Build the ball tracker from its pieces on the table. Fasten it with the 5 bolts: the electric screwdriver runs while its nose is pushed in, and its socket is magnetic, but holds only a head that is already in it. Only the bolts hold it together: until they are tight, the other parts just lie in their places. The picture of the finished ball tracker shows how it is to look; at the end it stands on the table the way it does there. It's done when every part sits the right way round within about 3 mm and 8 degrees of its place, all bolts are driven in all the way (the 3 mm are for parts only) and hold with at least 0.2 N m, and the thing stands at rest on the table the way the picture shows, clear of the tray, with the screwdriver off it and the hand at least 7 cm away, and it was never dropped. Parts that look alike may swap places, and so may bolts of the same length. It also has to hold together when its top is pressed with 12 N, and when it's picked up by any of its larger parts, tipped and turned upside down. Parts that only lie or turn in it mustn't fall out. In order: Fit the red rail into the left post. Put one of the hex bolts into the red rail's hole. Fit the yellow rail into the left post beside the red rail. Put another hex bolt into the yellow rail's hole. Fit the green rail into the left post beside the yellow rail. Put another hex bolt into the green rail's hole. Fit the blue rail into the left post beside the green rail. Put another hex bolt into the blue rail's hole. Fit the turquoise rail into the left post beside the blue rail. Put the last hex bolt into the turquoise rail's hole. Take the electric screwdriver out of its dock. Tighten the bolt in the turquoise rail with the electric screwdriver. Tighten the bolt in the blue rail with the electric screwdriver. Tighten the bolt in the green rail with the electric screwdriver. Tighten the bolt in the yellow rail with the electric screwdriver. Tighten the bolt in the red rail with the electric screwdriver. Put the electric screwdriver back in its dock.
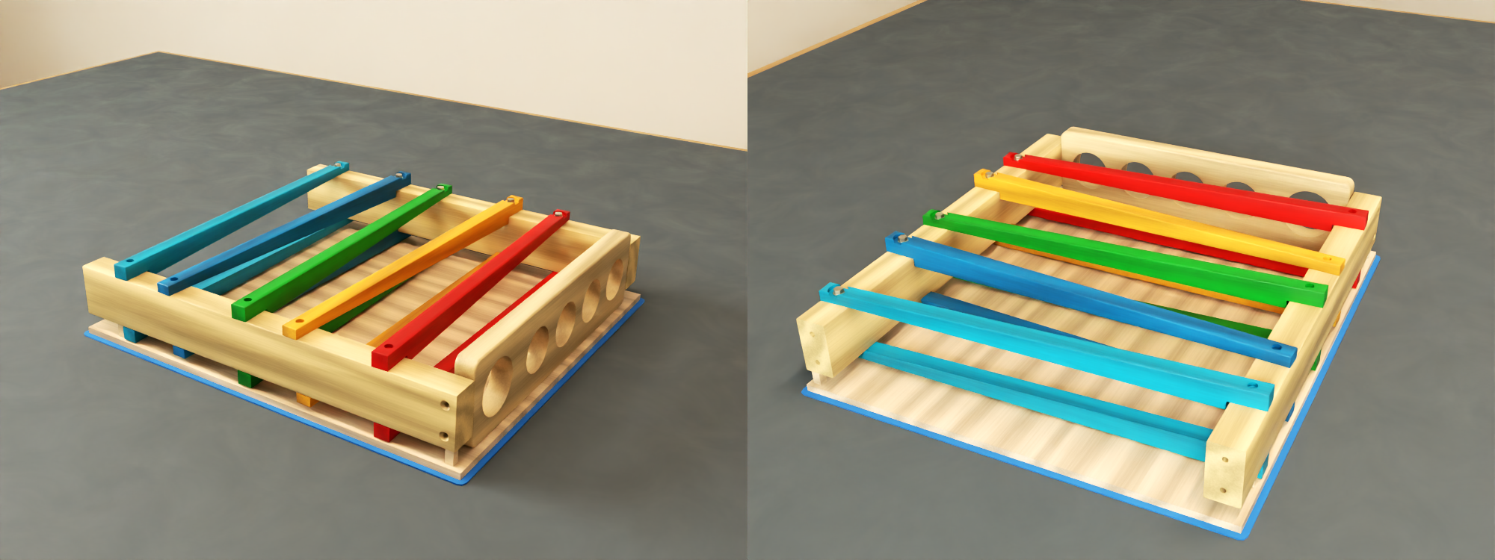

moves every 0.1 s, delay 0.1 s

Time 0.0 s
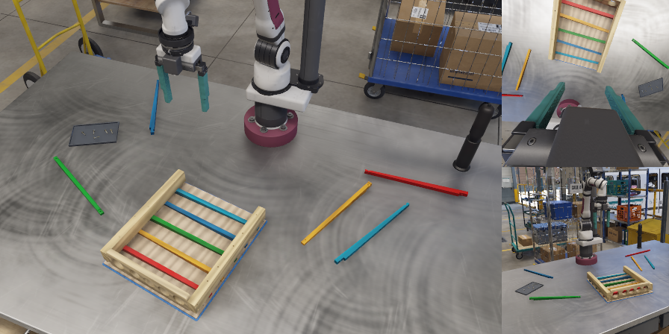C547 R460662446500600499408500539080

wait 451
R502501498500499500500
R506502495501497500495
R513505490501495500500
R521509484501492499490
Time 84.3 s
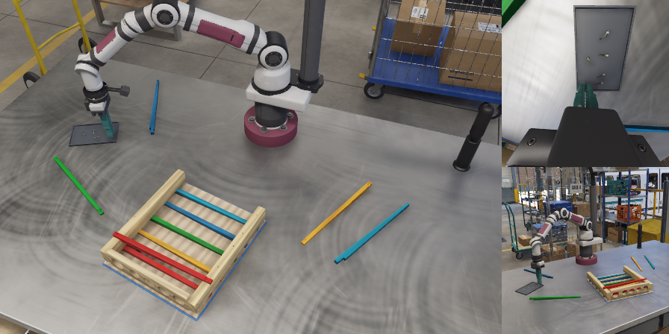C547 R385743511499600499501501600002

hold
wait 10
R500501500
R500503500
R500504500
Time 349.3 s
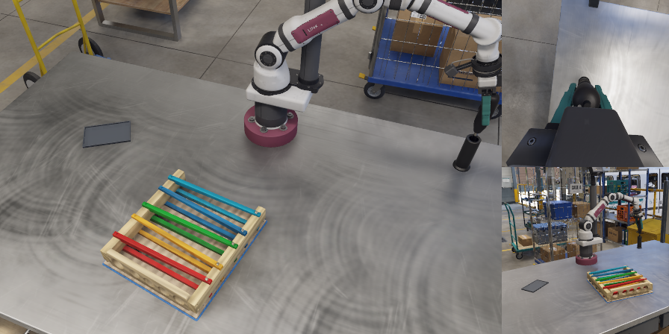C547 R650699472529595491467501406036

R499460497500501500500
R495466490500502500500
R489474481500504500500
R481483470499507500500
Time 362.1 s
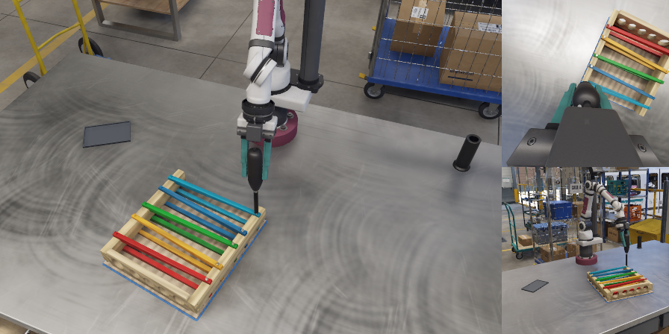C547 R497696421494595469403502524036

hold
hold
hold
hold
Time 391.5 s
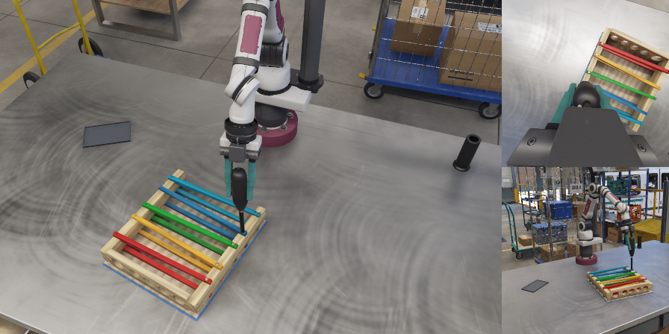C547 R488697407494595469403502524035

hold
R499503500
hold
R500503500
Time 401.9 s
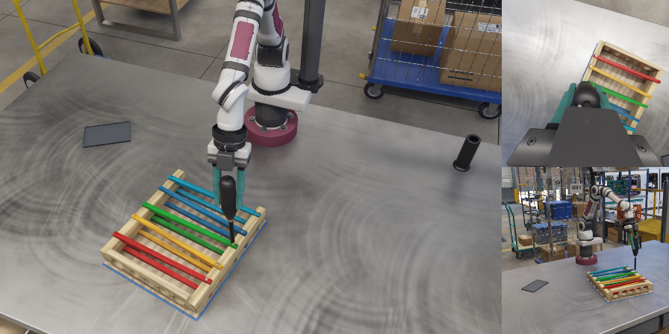C547 R482693398494595469403502524035

R500502500
R501502499
R501502500
R500502500
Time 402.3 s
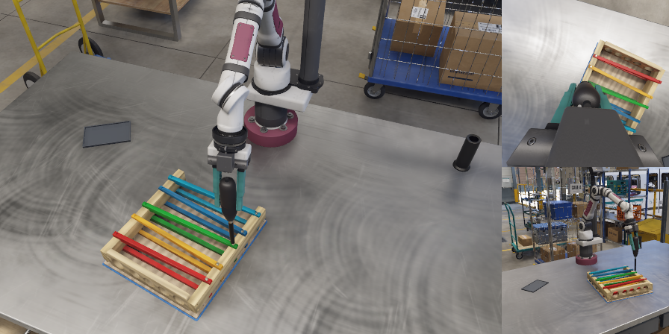C547 R483694398494595469403502524035

R500501500
R500501501
R500501501
R500502501
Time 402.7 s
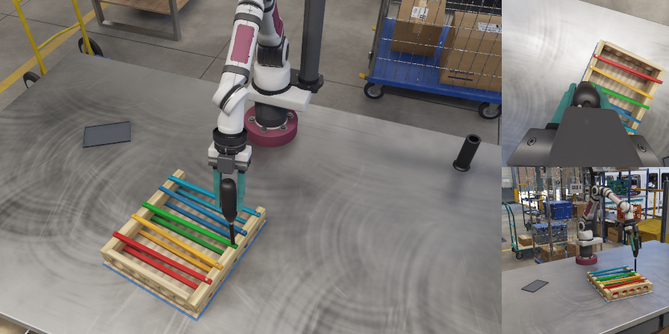C547 R483695398494595469403502524035

R500503501
hold
R500502500
hold
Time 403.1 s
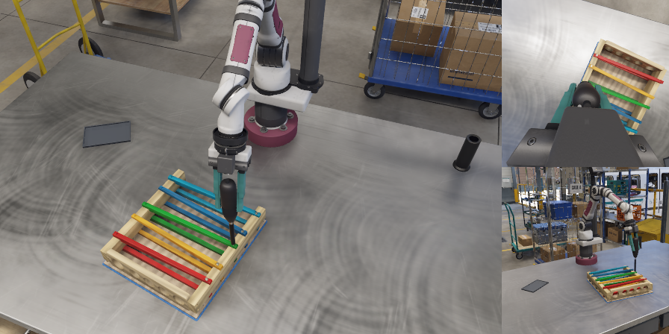C547 R483696399494595469403502524035

hold
R500502500
hold
hold
R500502500
R500503500
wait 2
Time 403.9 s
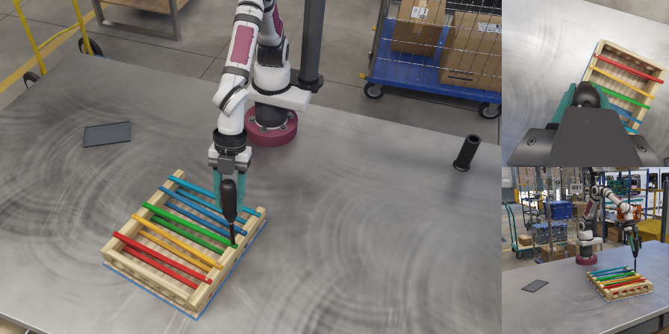C547 R483696398494595469403502524035

R501503500
hold
R500503500
hold
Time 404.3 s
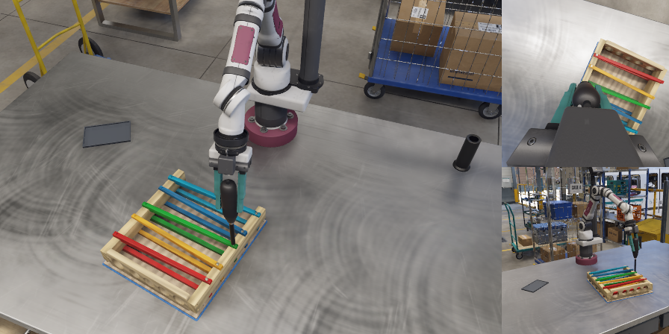C547 R483696398494595469403502524035

hold
R500503499
hold
R500503500
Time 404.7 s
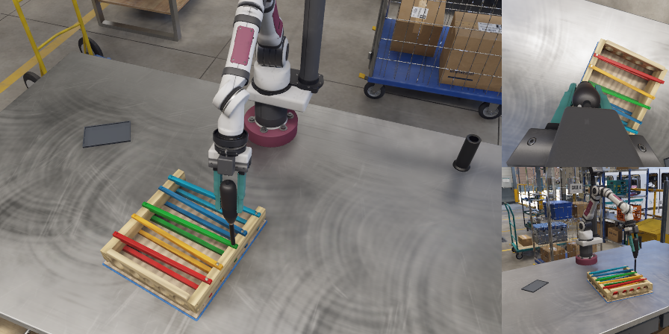C547 R483697398494595469403502524035

hold
R500503500
hold
hold
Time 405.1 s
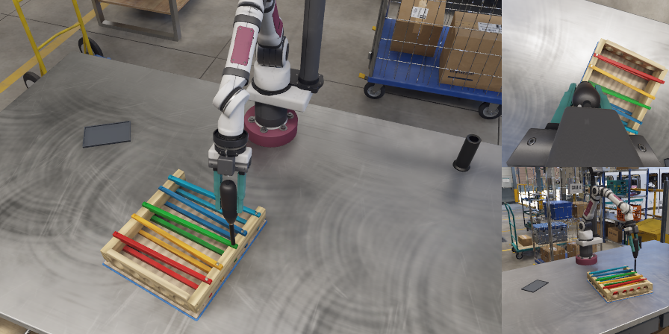C547 R483697398494595469403502524035

hold
R500503500
hold
hold
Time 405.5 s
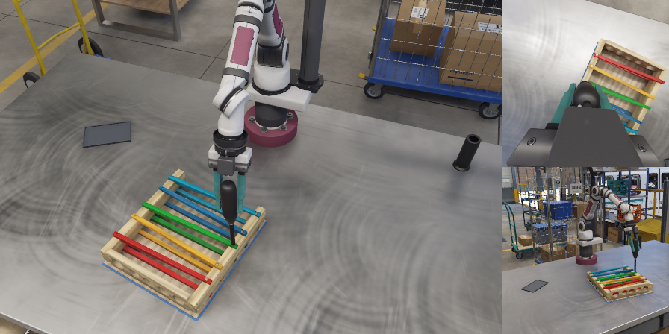C547 R483697398494595469403502524035

hold
hold
R500503500
hold
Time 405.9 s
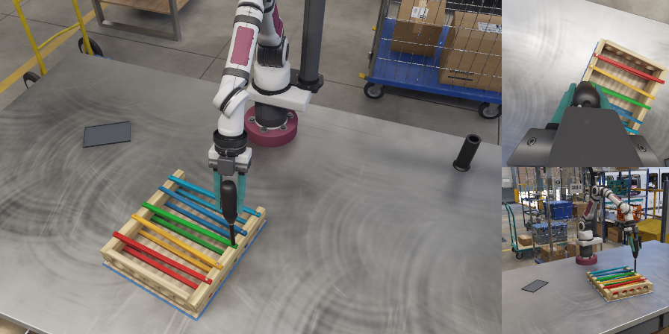C547 R483697398494595469403502524035

R500503500
hold
R500503500
R500504500
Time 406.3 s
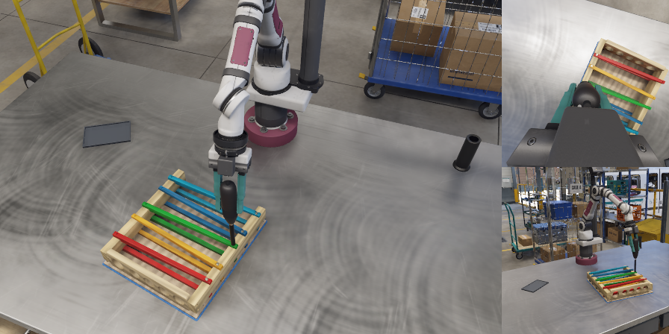C547 R483697398494595469403502524035

hold
hold
hold
hold
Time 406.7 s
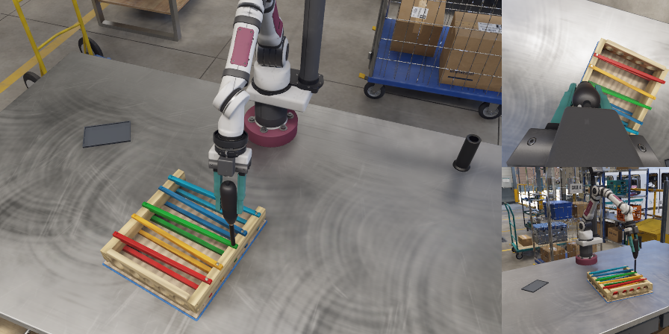C547 R483697398494595469403502524035

hold
hold
R500503500
hold
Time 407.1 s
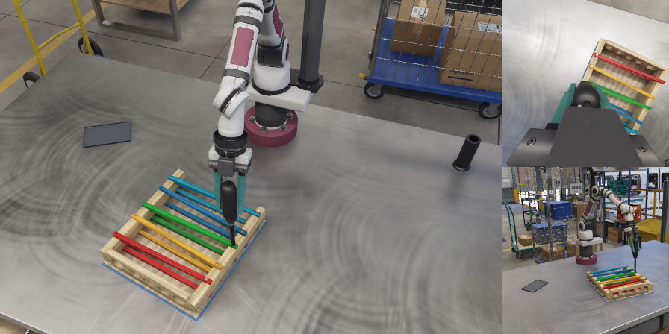C547 R483698398494595469403502524035

hold
hold
R500503500
R500504500
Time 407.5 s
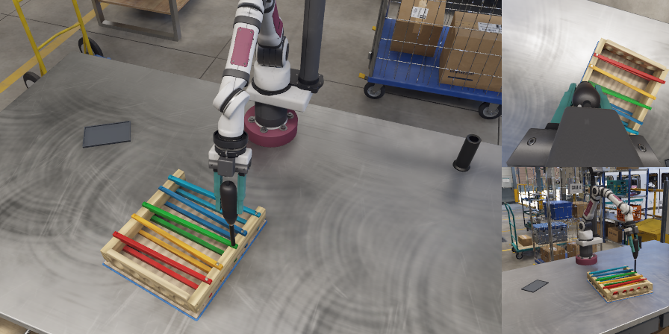C547 R483698398494595469403502524035

hold
hold
hold
hold
